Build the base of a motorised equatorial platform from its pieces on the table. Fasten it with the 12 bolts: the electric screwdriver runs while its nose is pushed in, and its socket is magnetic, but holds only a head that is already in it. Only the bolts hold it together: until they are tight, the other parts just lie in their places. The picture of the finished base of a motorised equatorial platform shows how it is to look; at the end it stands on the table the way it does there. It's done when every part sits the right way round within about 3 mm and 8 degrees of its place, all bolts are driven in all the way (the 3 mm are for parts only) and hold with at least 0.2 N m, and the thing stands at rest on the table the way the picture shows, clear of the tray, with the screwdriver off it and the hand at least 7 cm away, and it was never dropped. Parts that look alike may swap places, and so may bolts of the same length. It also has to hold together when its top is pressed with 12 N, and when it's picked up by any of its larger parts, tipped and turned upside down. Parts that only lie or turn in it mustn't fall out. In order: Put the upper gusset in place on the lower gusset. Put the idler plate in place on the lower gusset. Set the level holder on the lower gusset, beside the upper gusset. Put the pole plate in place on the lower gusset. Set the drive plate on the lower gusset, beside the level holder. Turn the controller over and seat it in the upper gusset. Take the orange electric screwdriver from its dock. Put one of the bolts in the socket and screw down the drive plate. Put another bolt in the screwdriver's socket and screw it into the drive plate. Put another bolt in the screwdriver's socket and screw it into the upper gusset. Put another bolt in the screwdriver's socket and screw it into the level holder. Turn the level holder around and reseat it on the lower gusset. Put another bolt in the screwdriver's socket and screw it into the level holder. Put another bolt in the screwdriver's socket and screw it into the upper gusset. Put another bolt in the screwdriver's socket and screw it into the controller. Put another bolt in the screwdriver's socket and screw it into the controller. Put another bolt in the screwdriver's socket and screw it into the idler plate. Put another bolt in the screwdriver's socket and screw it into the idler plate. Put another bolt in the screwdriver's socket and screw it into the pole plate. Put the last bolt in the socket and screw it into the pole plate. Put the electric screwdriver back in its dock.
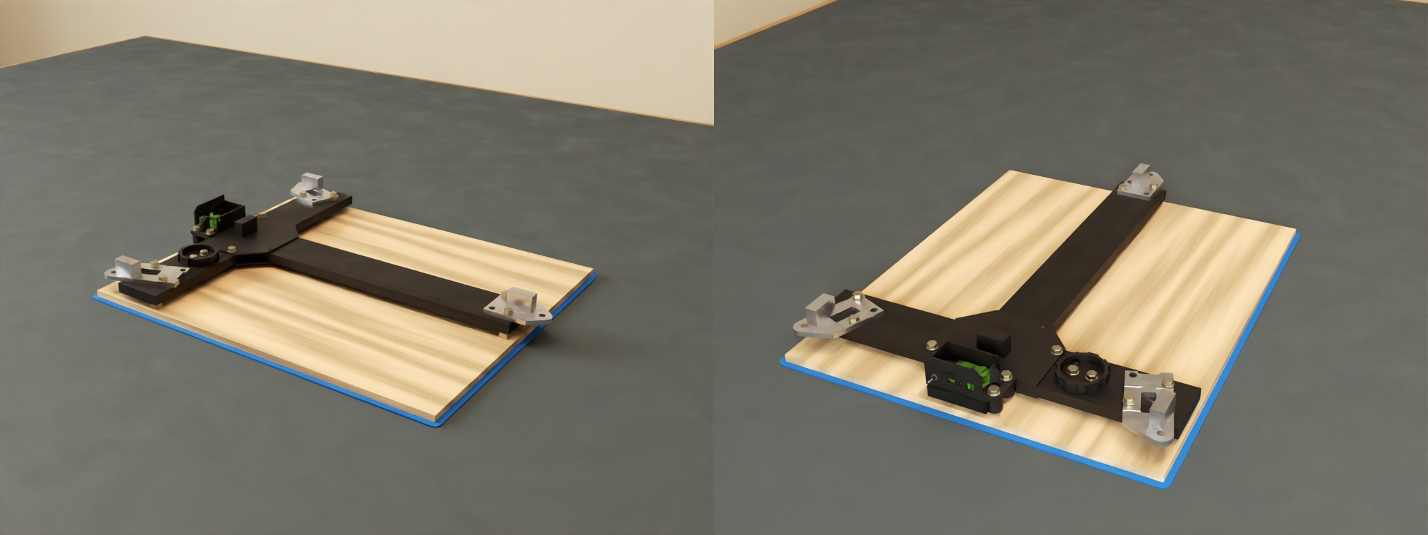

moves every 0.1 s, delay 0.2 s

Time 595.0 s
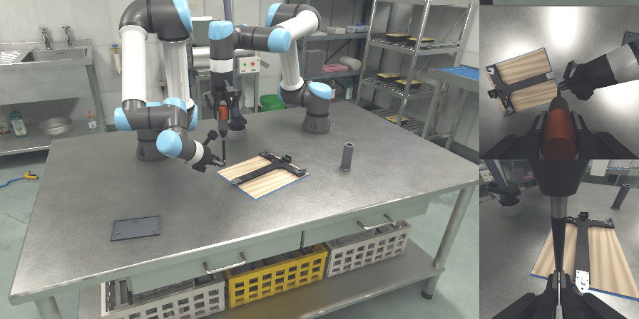C529 R484652521551559563577501436002 L486606523501600499406500465035

L500500500500498500500
L500500500500495500500
hold
L500500500500499500500
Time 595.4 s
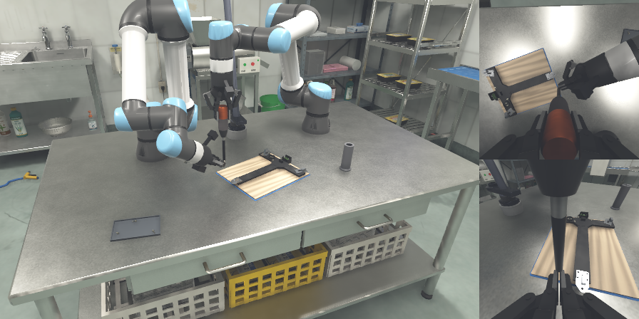C529 R484652521551559563577501436002 L486606523501600499406500467035

hold
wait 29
R500500500500500500514
R500500500500500500509
L500500499
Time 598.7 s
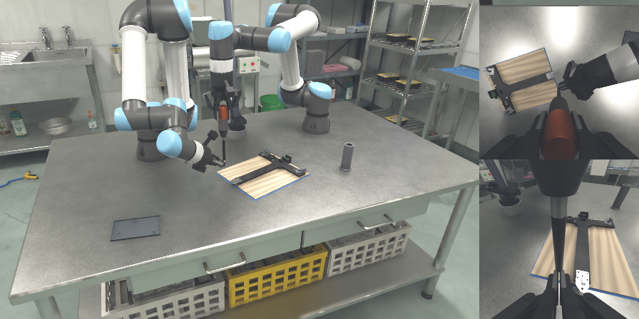C529 R484652521551559563577501436002 L486606523501600499406500465035

hold
hold
hold
R499498498 L500497500
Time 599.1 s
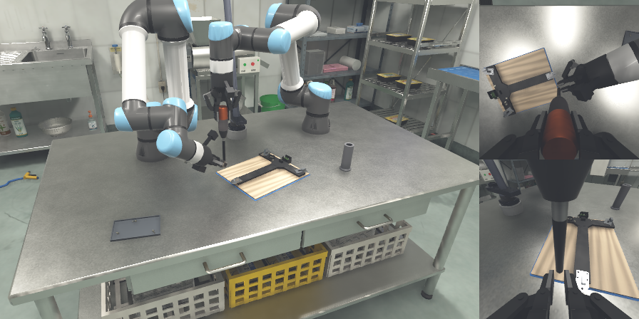C529 R484652521551559563577501436015 L486606523501600499406500465035

R495494494 L502491501
R490491487498498500500 L509488502
R483493479494494500500 L522490503
R477497471489489500497 L534495506
R473503465484483500500 L542498508
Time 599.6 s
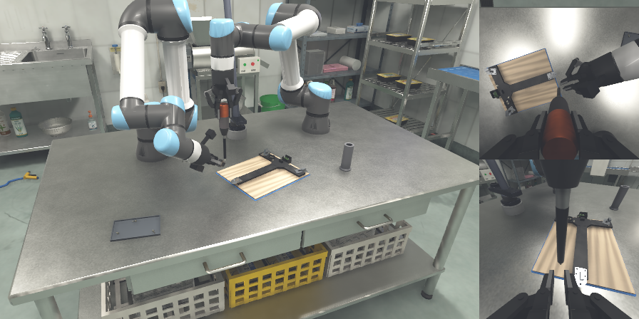C529 R482650519551559562577500436015 L487604523501600499406500465035

R473507461480480500500 L546499509
R475509460479479500500 L547499510
R476509459478479501497 L547499511
R475511458478479501500 L547500511
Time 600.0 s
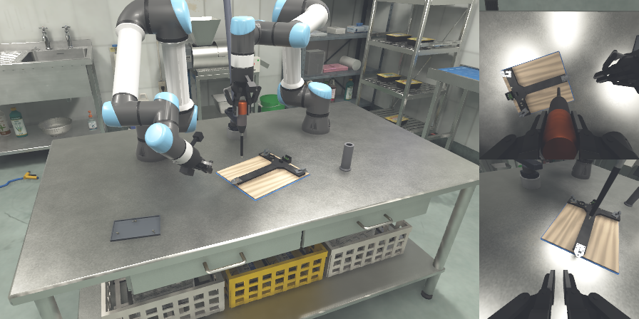C529 R470651504538573557590487458012 L505603526500600499406500465035

R474512458478478501500 L547500511
R474512458478479501500 L546500510
R474511457477479501500 L546499509
R474511457477479500500 L546499510
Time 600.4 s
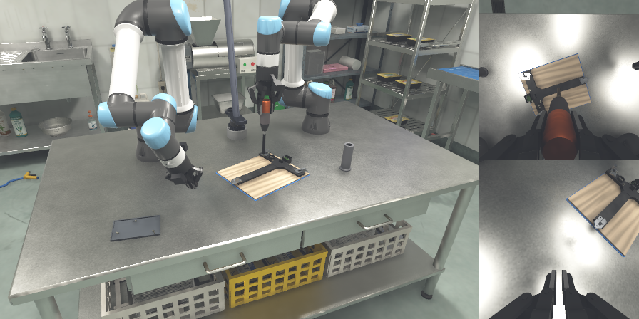C529 R459655485522589541598479494008 L526603531500600499406499465035

R475510458477479500503 L546498510
R474510458477479501503 L545497510
R475509461479480501500 L539500508
R479508467482483501496 L527509505
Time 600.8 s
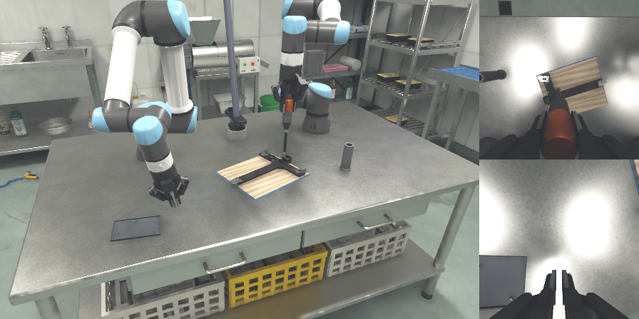C529 R447660466513598515593482532009 L547603536500600499406499465035

R483507473484487500489 L515516502
R487505478487489500500 L507519501
R491503485491492500500 L502519500
R496502493495496500500 L500521500
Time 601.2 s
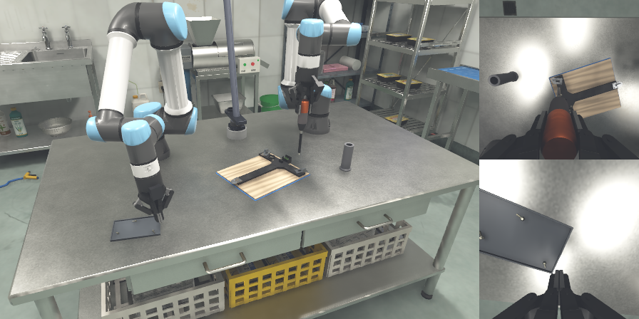C529 R437663451512599491581495558000 L560607538500600499406500465035

L500520500
L501517500
R500500500 L501513500
hold
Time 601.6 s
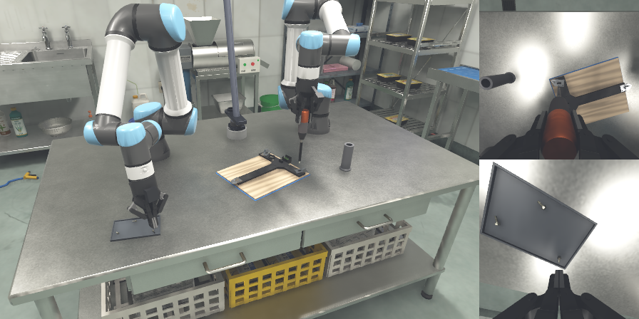C529 R435664447513598484577500564000 L560616538501600499406500465035

L500500500
hold
hold
hold
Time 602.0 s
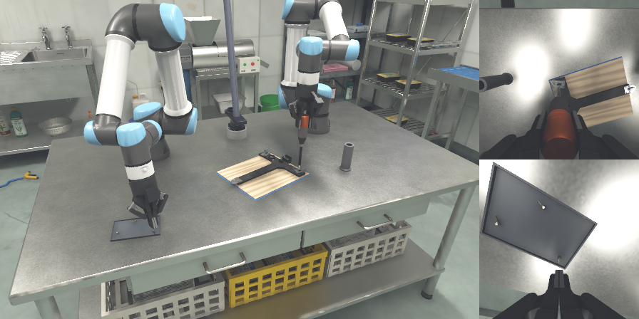C529 R435664447513598484577500564000 L560620538501600499406500465035

hold
hold
hold
hold
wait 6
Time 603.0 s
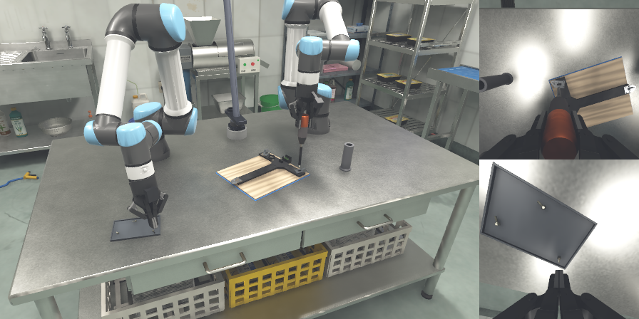C529 R435664447513598484577500564000 L560620538501600499406500465035

hold
hold
hold
hold
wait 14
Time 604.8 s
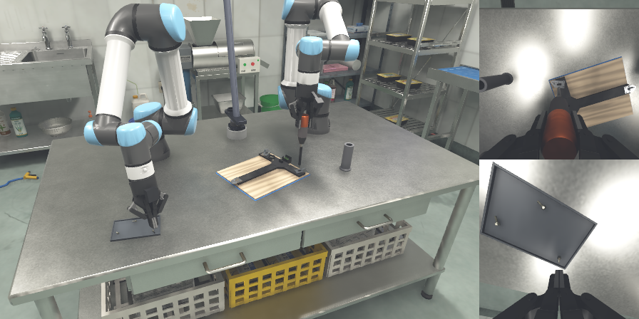C529 R435664447513598484577500564000 L560620538501600499406500465035

hold
hold
hold
hold
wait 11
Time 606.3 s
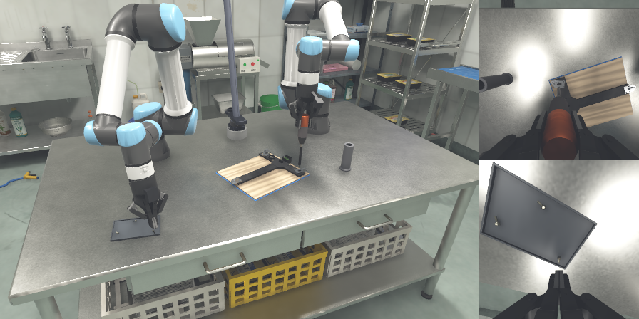C529 R435664447513598484577500564000 L560620538501600499406500465035

hold
hold
hold
hold
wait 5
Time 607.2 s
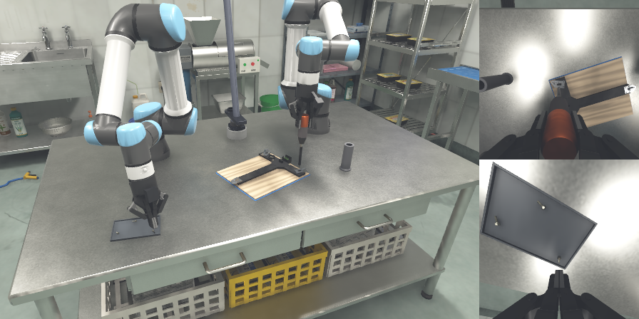C529 R435664447513598484577500564000 L560620538501600499406500465035

hold
hold
hold
hold
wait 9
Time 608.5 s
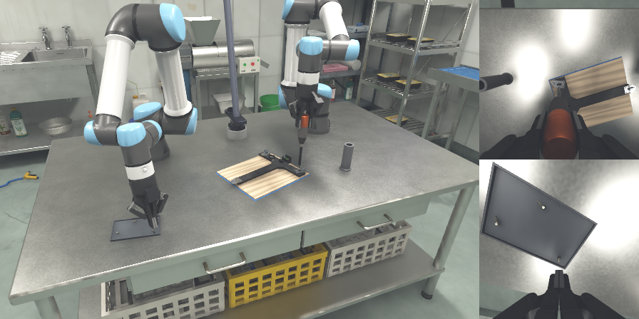C529 R435664447513598484577500564000 L560620538501600499406500465035

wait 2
R500503500 L500500499
R500508500 L499502499
R500511500 L499503499
R500510500 L499502499
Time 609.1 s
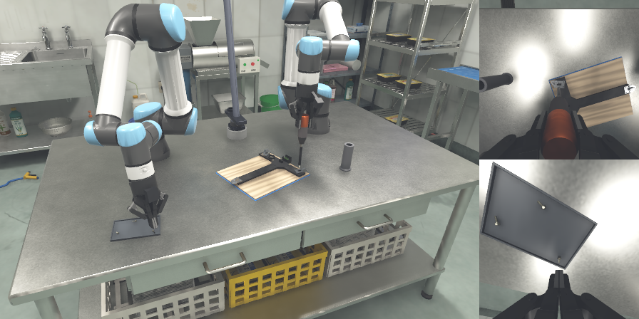C529 R435664447513598484577500564000 L560620538501600499406500465035

R501508500 L500502500
hold
R499500501 L500501500
R496499504 L500501500
